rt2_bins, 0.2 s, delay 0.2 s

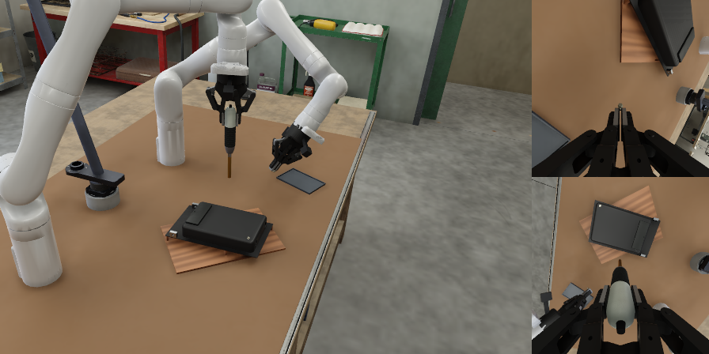R 392 81 337, 0 -1 -100, -95 -31 1, 30. L 479 267 115, -44 -40 -80, -59 -54 60, 2. Camera 830 -972 829, -25 82 -51, 94 33 6

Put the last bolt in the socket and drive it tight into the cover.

0 128 129 124 128 128 128 193 123 112 133 94 107 95 254
